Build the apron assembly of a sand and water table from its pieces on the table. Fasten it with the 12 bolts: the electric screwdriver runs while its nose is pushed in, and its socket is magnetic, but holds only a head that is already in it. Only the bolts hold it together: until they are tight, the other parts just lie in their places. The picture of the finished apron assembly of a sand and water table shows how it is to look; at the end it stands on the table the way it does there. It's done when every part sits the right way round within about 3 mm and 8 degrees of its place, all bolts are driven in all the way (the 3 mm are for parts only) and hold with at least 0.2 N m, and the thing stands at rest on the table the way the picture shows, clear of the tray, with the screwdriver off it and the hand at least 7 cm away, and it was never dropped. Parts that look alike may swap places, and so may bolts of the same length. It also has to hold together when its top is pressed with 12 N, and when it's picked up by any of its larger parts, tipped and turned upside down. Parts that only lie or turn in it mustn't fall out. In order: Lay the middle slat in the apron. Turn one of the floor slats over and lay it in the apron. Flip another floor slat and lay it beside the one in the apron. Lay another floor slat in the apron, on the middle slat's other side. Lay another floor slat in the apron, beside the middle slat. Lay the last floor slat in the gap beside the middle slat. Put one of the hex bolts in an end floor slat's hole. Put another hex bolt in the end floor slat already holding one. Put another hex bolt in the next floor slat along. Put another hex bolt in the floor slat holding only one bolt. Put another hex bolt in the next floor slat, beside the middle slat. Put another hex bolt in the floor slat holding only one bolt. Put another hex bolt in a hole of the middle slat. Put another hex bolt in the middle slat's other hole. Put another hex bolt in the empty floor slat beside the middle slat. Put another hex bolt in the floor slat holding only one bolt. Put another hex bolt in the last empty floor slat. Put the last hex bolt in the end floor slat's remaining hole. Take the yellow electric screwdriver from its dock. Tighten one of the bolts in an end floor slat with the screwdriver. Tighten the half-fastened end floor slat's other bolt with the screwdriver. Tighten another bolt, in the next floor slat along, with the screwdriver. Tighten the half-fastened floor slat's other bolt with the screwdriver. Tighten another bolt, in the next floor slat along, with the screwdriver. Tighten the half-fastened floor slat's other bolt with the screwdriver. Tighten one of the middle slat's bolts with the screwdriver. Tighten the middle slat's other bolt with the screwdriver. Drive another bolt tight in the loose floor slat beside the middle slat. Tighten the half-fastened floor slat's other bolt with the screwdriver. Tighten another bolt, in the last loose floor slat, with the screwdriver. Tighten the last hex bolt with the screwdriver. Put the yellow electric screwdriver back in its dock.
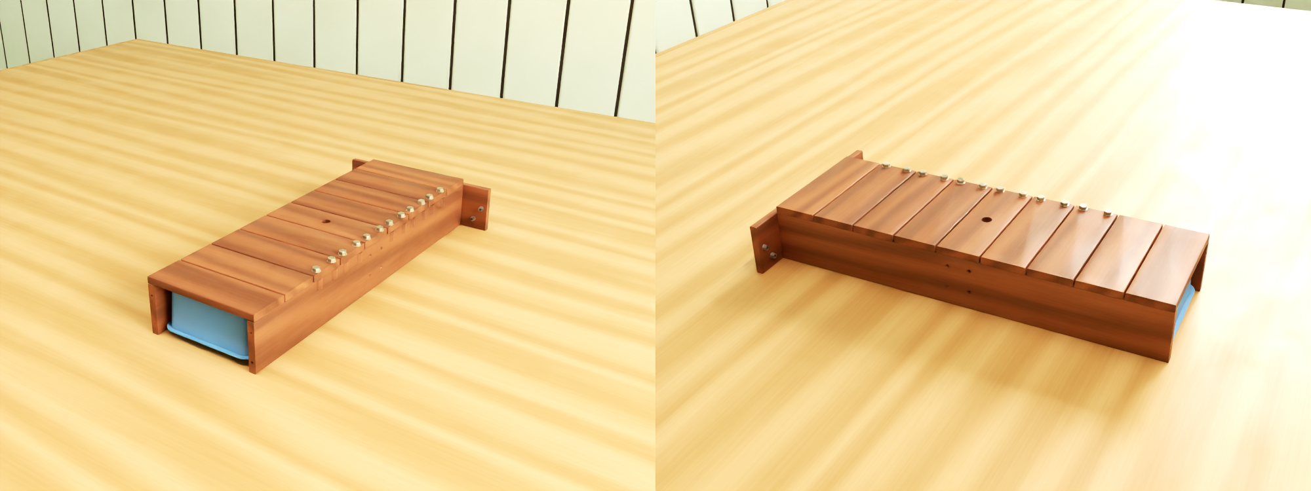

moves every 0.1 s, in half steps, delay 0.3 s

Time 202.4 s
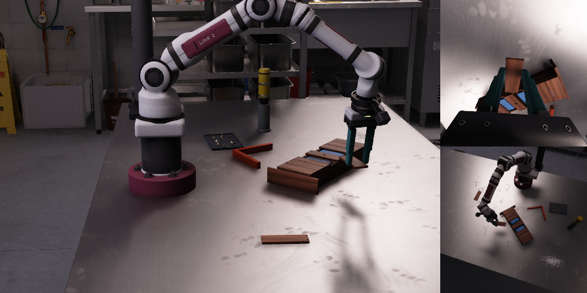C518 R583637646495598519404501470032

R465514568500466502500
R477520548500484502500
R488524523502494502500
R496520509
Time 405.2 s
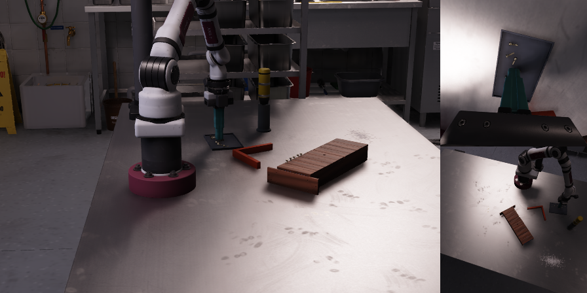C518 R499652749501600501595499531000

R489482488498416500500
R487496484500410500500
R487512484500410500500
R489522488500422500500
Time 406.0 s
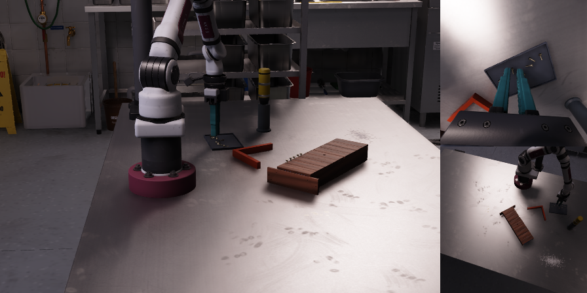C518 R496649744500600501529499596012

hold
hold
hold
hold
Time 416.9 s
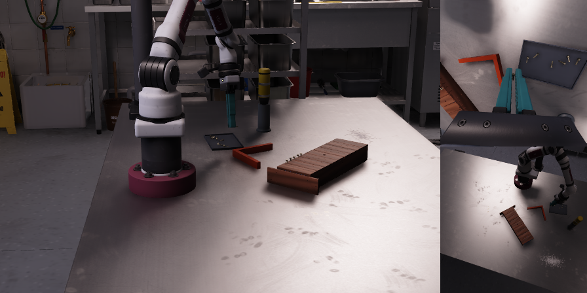C518 R510639729504595470472530591006

R551492442452454522500
R551492442452456526500
R551494442451460529500
R553496442452462532500
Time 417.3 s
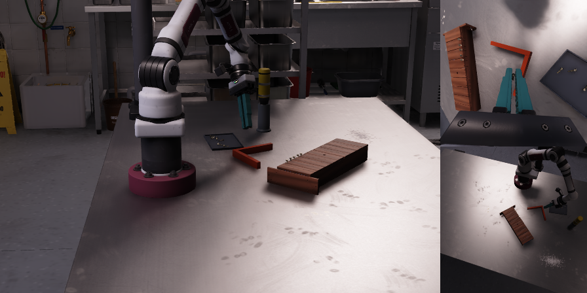C518 R521636718509582444440549563006

R553498442450464535500
R553498442450468537500
R554498444451470539500
R554498444451474541500
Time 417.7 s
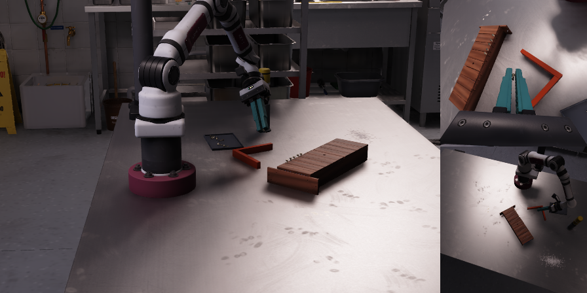C518 R532635707513562423416549525006

R555502440451478541500
R562506432453482540500
R560510435464488532500
R552514446477492519500
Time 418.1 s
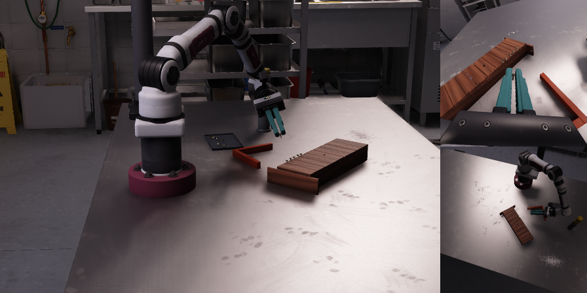C518 R543634696516537409404527494006

R535518464489496508500
R519522482
R507518496
hold
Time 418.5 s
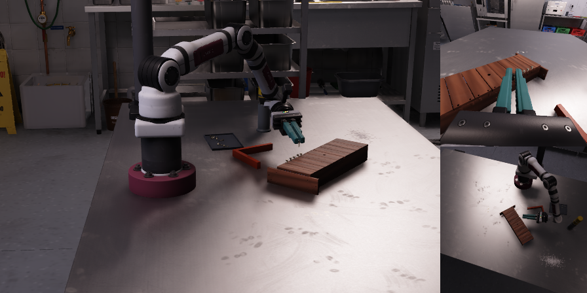C518 R555636684518517403402502482006

hold
hold
hold
hold
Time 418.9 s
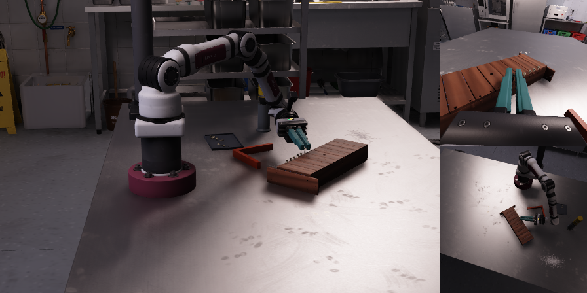C518 R557639682519515403402501481006

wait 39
R500502500
R500504500
R500506500
R500506502
hold
hold
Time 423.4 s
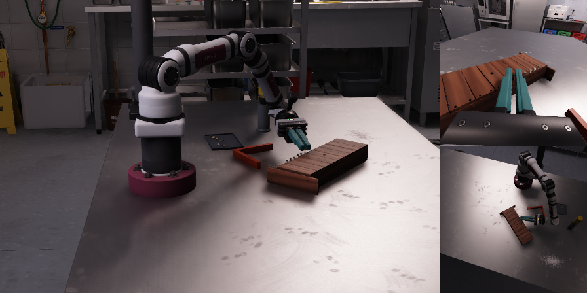C518 R558640682519516403402501481006

hold
hold
hold
hold
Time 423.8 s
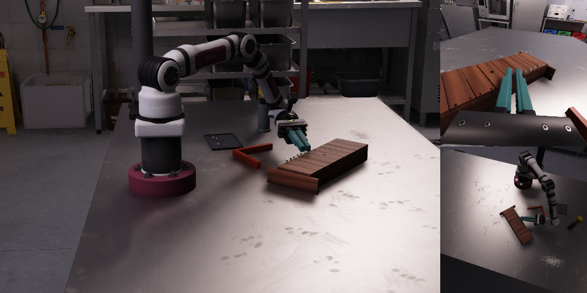C518 R558640682519516403402501481006

hold
hold
hold
hold
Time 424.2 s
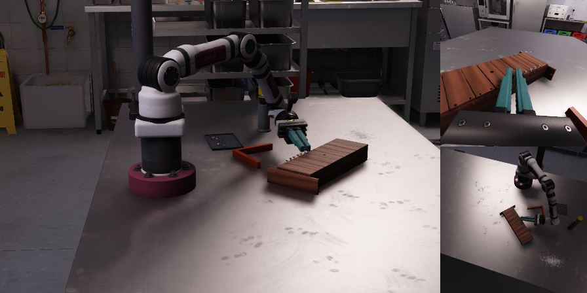C518 R558640682519516403402501481006

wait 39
R500504498
R500506498
R502506500
R502504500500500500514
R500502500500500500506
R500500500
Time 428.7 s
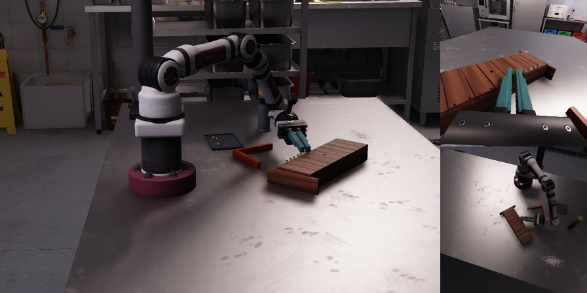C518 R558641682519515403402501481006

hold
hold
hold
hold
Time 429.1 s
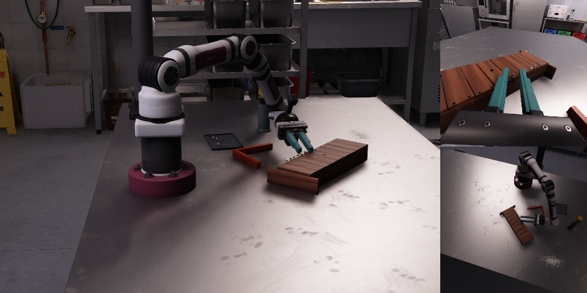C518 R558641682519515403402501481020

hold
R498492500
R496476503
R486466513504504497500
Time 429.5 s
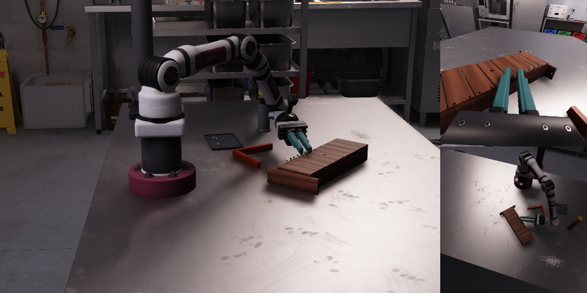C518 R558641682519515403402501481012

R470468533507510493500
R454476546509520484500
R447486552515532474500
R447494550522542469500
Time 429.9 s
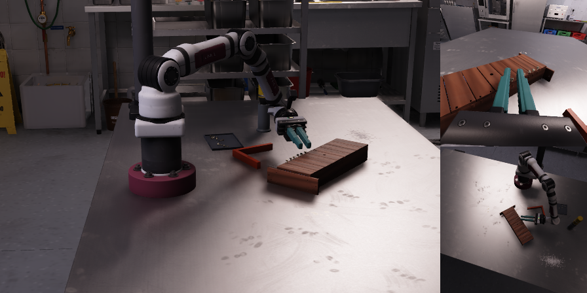C518 R557637683518516403402502482012

R450500547524546468500
R454502546524546467500
R456504544524546467500
R456504544526546466500
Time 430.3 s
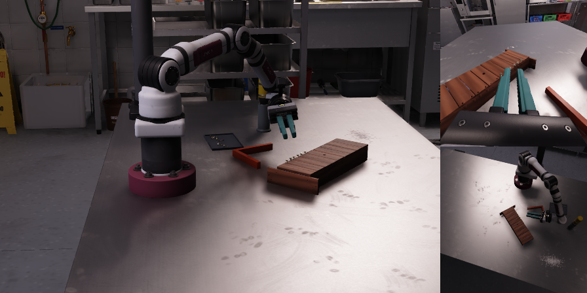C518 R546634693502526403402518502012

R456502544526546466500
R456502546526546466500
R456504546526546468500
R458506545526548468500
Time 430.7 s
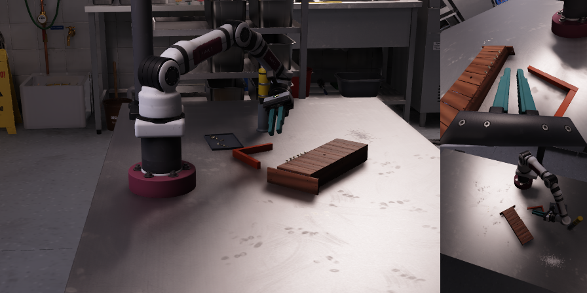C518 R537634702482544412414537536012

R458506543526548468500
R458506543526548466500
R458506545526546466500
R458508545526546466500
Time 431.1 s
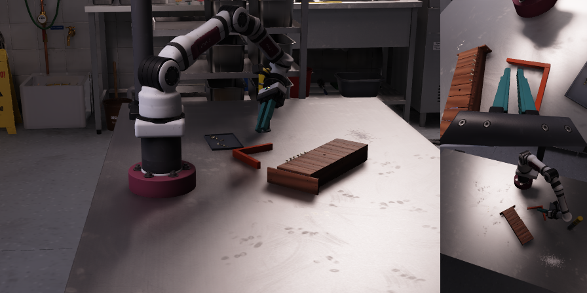C518 R528635710470564430440544567012

R458508545526546468500
R456508546526546468500
R456510546526546468500
R458514545526546466500
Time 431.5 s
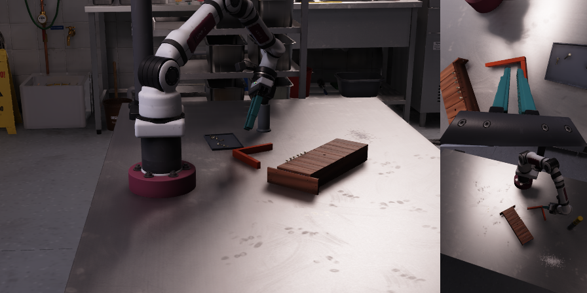C518 R519637719469582453475541588012

R458516545526546466500
R454522546526544468500
R451532549525542470500
R454542544521536475500
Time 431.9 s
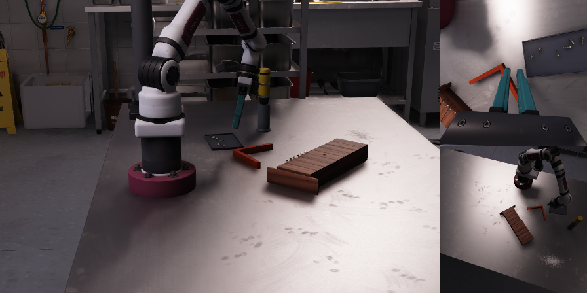C518 R510639728479595477512526596012

R464548532515524485500
R479544519509512492500
R491534506
R498522500
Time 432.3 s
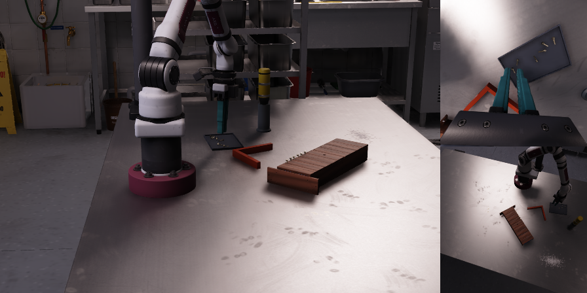C518 R500646737496600497542505591012

R500510500
R500504500
hold
hold
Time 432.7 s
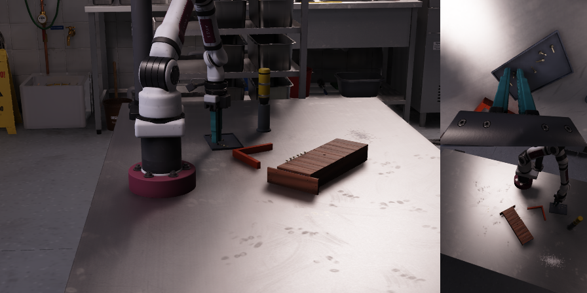C518 R497653739500600500547500588012

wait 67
R500504500500498500500
R500512500500494500500
R500512502500492500500
R500508502500496500488
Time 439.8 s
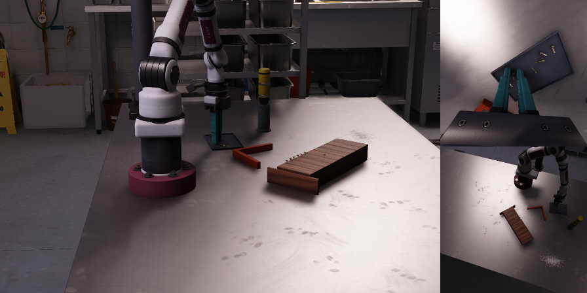C518 R497653739500600501547500588012

hold
hold
hold
R500502498
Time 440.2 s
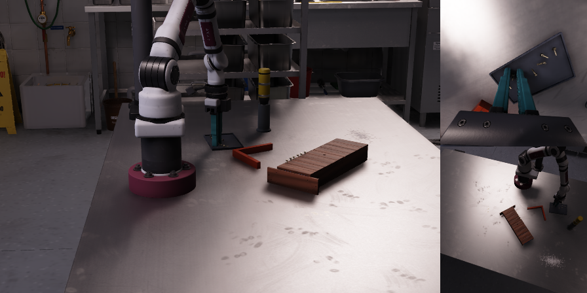C518 R497655739499600500544500590012

R501486496500498500500
R505464493498496500500
R519444482490486500500
R536438466480472502500
R548446455470458504500
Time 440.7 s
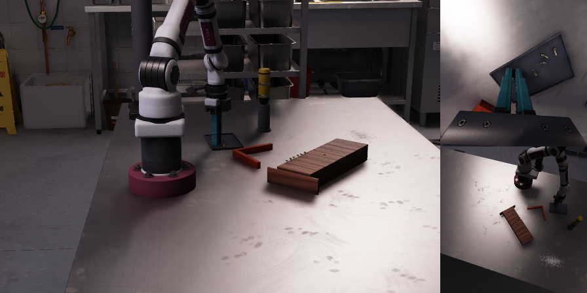C518 R498654739500600501543500590006

R551460453460448506500
R551474453457444509500
R554482454458444513500
R554484454459444519500
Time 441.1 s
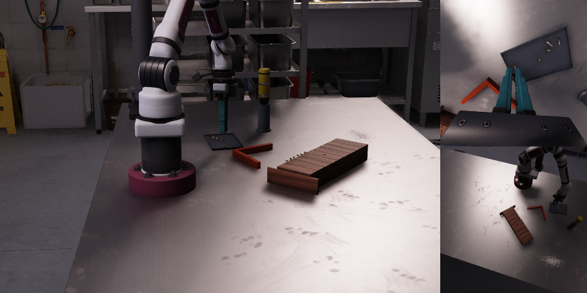C518 R504643733499599490526510596006

R551486453458446523500
R551490451458448525500
R553492450459450529500
R553492450458452533500
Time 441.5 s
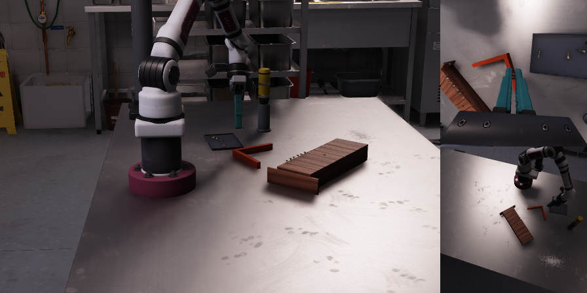C518 R515638724499592462486538592006

R553494450458454535500
R553494450459456539500
R555494450458458541500
R553496452458462545500
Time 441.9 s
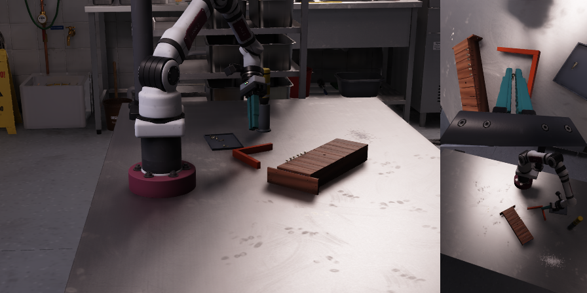C518 R526636715499578437448554567006

R551498453459466547500
R553498450459470549500
R555498448458472552500
R560500443458476552500
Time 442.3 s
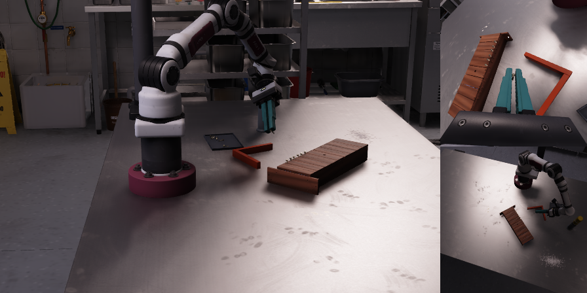C518 R537634705500556417418548533006

R565502438461482551500
R563508440469488539500
R555514448481492524500
R536518466490494512500
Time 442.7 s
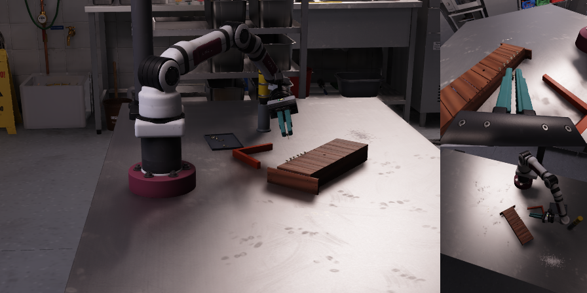C518 R548634695501530405402520506006

R518522486
R507518496
hold
hold
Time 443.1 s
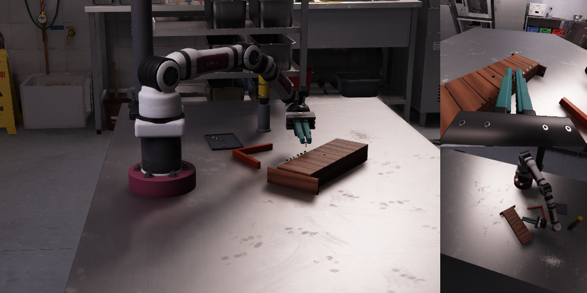C518 R559636685501516401400501499006

hold
hold
hold
hold
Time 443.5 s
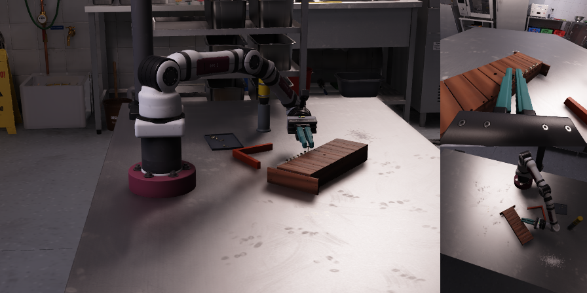C518 R560639685502515401400500498006

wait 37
R498500500
R498502500
hold
R500504502
hold
R500502500
R500502500
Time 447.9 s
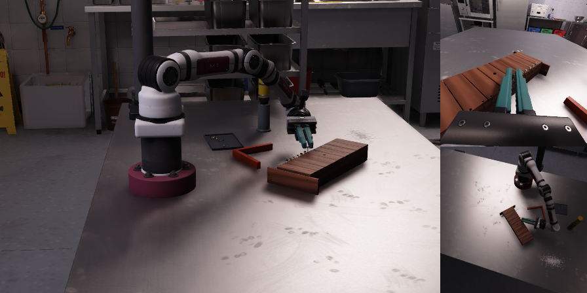C518 R559639685502515401400500498006

R500504500
hold
hold
hold
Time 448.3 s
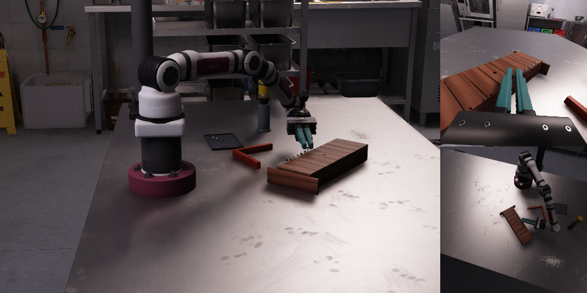C518 R560639685502515401400500498006

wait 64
R500502500
R500504500
R502506500
R502506500
R502504500500500500514
